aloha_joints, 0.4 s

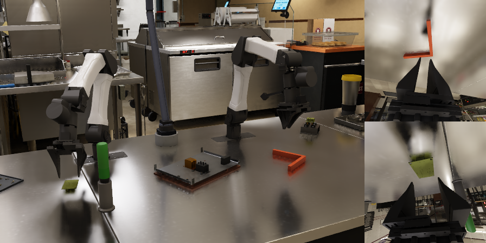R joints -39 -21 144 22 78 -18, 283 -451 805, 57 -19 -80, 30 95 -1, 58. L joints -8 9 92 68 90 0, 373 340 889, 18 2 -98, -13 99 -1, 21. Camera 1538 -589 1307, -89 38 -26, 40 92 -2
[-0.132, 0.161, 1.605, 1.194, 1.565, -0.001, 0.28, -0.679, -0.370, 2.519, 0.378, 1.360, -0.309, 0.78]

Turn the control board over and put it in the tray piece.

[-0.132, 0.160, 1.606, 1.194, 1.565, 0.001, 0.28, -0.676, -0.338, 2.519, 0.332, 1.360, -0.301, 0.78]
